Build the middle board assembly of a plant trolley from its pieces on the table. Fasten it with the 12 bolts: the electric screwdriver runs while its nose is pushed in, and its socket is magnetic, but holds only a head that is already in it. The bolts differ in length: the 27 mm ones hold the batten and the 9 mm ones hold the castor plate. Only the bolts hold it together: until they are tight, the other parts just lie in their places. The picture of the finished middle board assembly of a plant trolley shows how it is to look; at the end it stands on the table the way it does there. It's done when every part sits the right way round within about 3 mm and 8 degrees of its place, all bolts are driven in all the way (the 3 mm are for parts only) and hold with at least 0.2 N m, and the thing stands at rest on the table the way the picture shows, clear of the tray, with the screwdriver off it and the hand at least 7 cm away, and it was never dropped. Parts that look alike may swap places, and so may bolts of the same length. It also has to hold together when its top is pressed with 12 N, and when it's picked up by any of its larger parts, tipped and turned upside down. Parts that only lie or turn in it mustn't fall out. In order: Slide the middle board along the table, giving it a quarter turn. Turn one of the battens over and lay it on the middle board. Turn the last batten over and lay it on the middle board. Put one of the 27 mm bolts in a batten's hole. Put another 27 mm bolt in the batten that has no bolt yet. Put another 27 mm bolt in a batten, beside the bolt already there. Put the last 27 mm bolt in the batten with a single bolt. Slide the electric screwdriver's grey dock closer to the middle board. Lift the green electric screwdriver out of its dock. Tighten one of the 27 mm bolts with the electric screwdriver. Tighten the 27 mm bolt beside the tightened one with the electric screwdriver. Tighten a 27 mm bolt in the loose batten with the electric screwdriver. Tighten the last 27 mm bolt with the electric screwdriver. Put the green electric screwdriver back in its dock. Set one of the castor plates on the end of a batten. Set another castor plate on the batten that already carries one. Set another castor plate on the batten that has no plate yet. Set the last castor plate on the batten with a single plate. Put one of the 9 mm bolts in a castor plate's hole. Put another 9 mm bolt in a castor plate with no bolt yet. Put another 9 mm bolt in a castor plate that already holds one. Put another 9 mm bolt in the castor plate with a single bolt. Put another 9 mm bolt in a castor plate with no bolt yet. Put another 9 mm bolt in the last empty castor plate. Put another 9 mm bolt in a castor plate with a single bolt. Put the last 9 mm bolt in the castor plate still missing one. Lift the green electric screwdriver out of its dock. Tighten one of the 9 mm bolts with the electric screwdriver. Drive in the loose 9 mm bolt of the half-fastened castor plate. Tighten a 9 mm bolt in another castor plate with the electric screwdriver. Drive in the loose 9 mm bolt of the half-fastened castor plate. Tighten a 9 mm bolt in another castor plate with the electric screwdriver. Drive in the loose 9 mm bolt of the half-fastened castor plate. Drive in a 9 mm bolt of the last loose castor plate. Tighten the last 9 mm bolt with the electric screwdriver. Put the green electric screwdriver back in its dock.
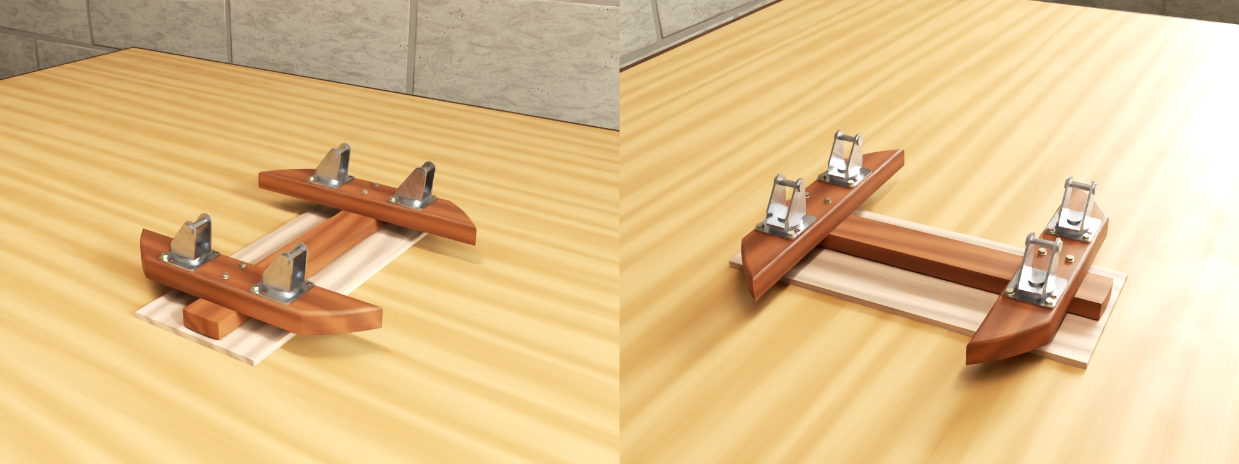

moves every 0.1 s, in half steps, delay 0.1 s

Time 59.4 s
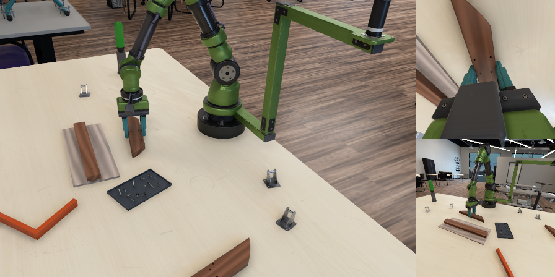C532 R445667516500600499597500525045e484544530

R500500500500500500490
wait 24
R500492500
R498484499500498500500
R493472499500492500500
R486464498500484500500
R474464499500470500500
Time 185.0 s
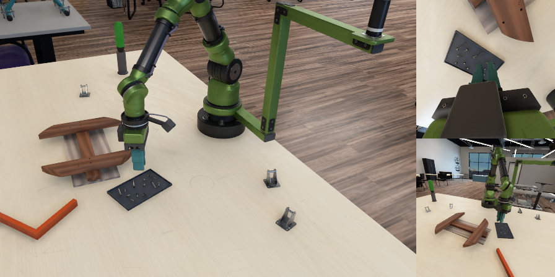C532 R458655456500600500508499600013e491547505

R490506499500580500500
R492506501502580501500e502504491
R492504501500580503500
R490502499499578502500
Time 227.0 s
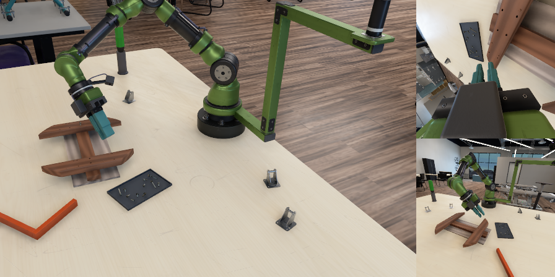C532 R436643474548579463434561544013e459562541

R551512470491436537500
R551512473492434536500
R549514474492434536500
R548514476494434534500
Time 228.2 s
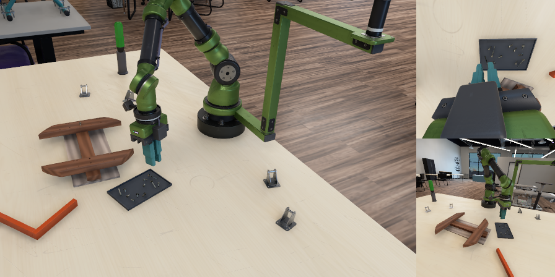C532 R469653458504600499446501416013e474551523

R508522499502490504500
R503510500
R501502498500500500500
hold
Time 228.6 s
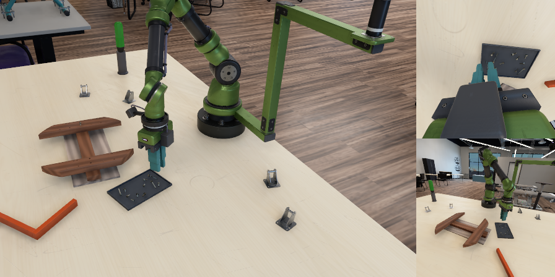C532 R470656458501600500453501412013e474551519

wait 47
R497502503500500500497
R493506505
R485514508500498500507
R477524511
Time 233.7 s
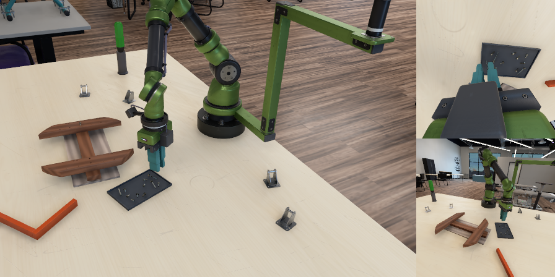C532 R470657459501600500453500412013e474551519

R474530514
R477532511
R482528508
R489522504
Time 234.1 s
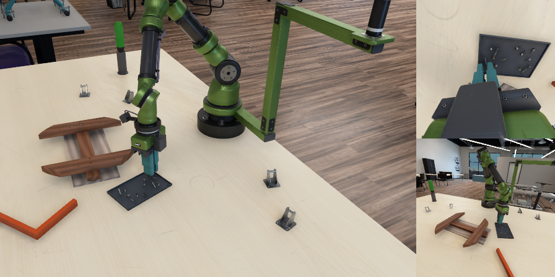C532 R465663461501600500454501411010e470554519

R496514502
R500508500
R500504500
hold
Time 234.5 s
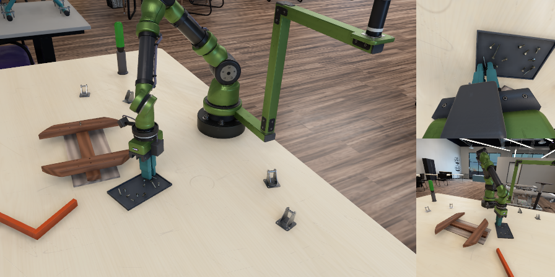C532 R463667462501600500454500411010e468556518

hold
R500500500500498500490
hold
R500500500500500500500
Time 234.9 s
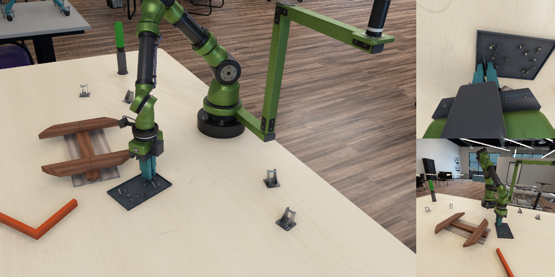C532 R463667462501600500454500411010e468556518

hold
hold
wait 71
R499492502
R496482502502500501500
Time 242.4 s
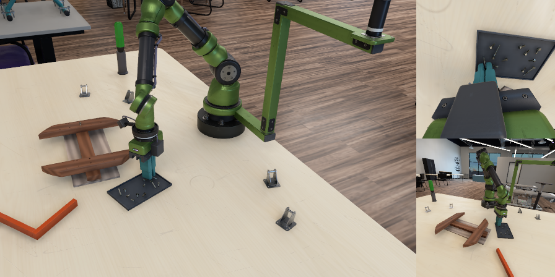C532 R463667462501600500454500411006e468556518

R486468501506504508500
R472458502512508516500
R452456506522514527500
R434458508529520539500
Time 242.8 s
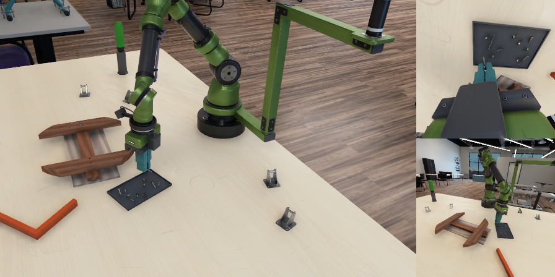C532 R458659462492599507451502413006e472553518

R415456508539524550500
R404456509545526555500
R404458509546524554500
R410460511543522551500
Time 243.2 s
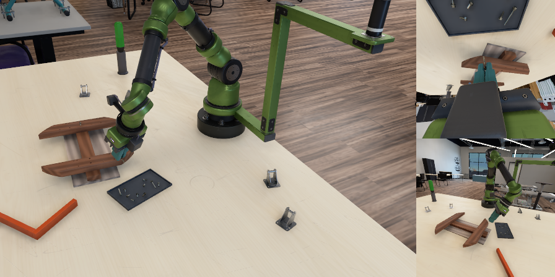C532 R440650464463584539434505425006e478554505

R423468515538520544500
R437482517532516536500e495550445
R451500516523510525500
R466512515515506516500
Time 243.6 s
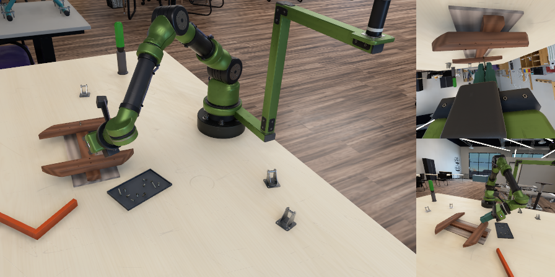C532 R424644468448557564423502436006e478565490

R478518513509502508500
R488520508
R493516505502500501500
R497512503
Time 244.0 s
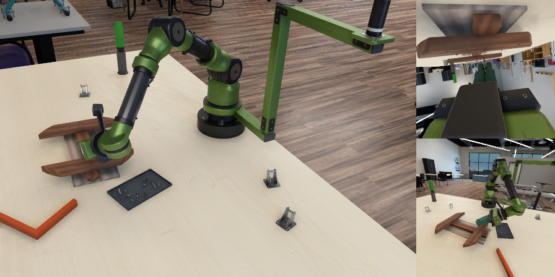C532 R420648470447550568422502438006e477570486

hold
hold
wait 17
R499500502
R499502502
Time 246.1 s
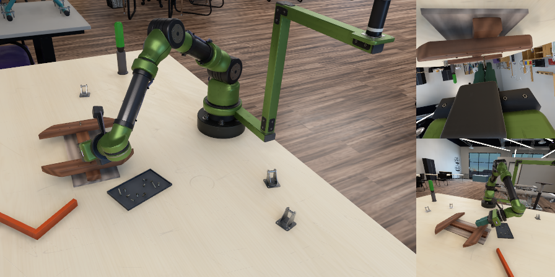C532 R420649470447550568422502438006e476571485

R496502502499502502500
R496504502500502503500
R496504502502502501500
R497504500
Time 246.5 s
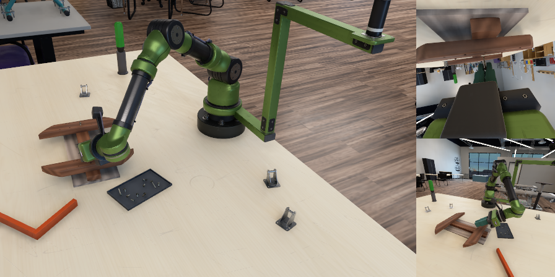C532 R419650471447549569421501439006e476572485

R500504500
R500504500
hold
R499502502
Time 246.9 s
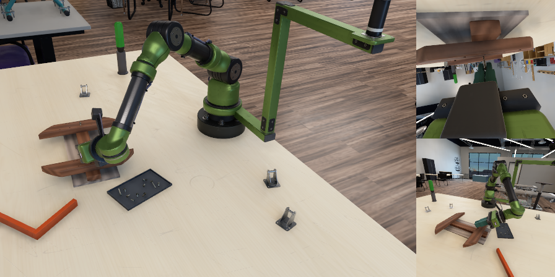C532 R419651471447549569421501439006e475573485

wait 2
R499502502502500501500
R499502502506500505500
R500500500512500511500
R501500498521500516500
R503502497525500520500
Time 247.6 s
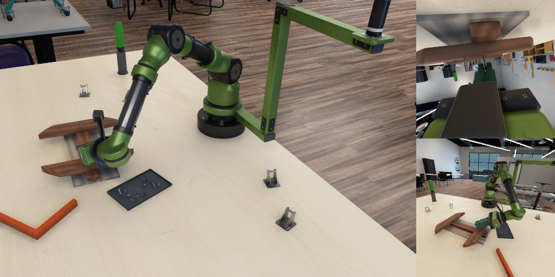C532 R419650471445544571421501439006e477575482

R503502497525500520500
R503504497524500518500
R504504495524500518500
R503504497519500514500
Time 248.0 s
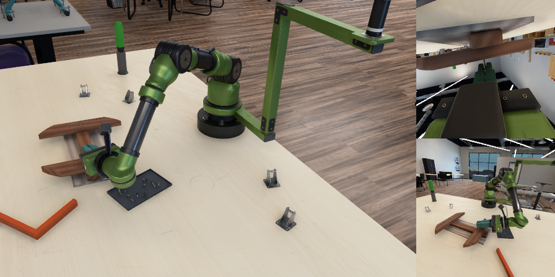C532 R420650469441522578421501439006e482584473

hold
hold
hold
hold
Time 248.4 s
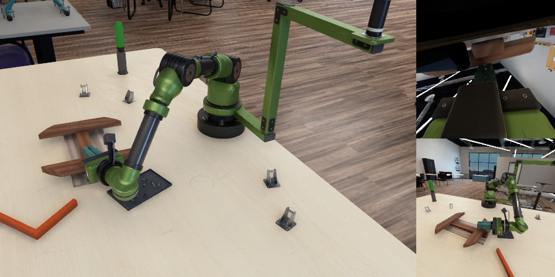C532 R420650469440511579421501439006e484589470

hold
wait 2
R500502500502500501500
R501504498505500504500
R500506497507500504500
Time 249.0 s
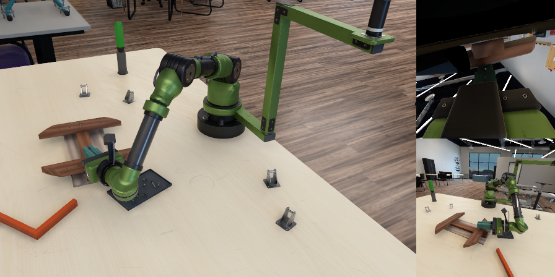C532 R420651469440510579420501439006e484589470

R500508500
R500508500502500501514
R500504500500500500507
hold
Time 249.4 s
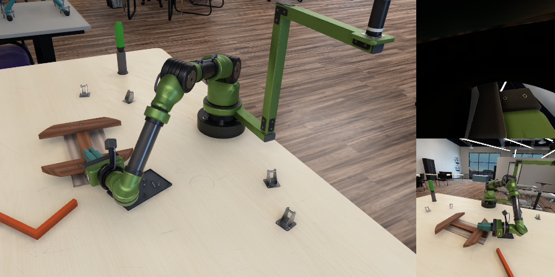C532 R420652468440507579420502439006e485592468

R499500502
hold
hold
hold
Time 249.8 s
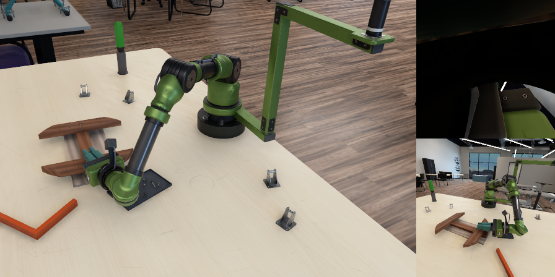C532 R420652469440507579420502439013e485592468

hold
hold
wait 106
R501500498
R505496494
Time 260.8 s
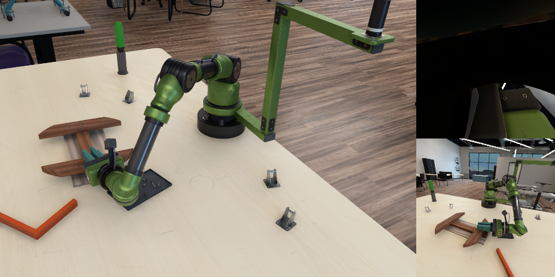C532 R420652469440507579420502439013e485592468

R509488489
R513474485497500500500
R520464480491498498500
R527464478481496494500e507444519
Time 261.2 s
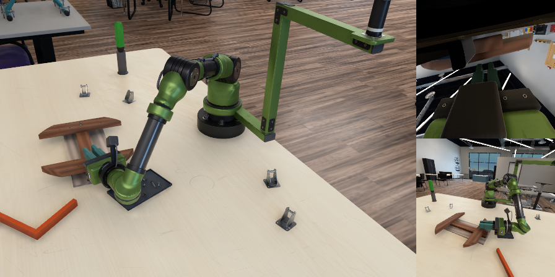C532 R423648466440509579421501439013e486590468

R533476478470494489500
R544494477455494482500
R557510475443494474500
R568518474437496469500
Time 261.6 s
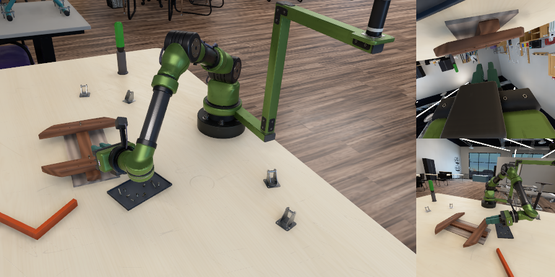C532 R431645461439537570423492437013e487576475

R576522474435498464500
R580522472437500460500e472438587
R580522472439502454500
R580520472442506451500
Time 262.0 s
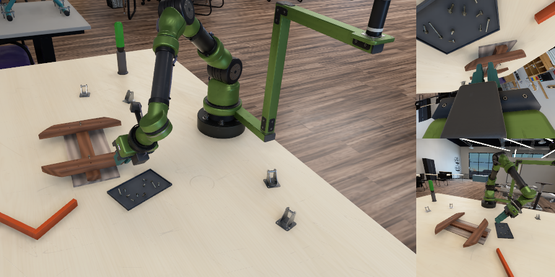C532 R448649455454579541420484441013e482560492

R582518474447508448500
R579520477453506445500
R567522482462506453500
R540524488478504470500
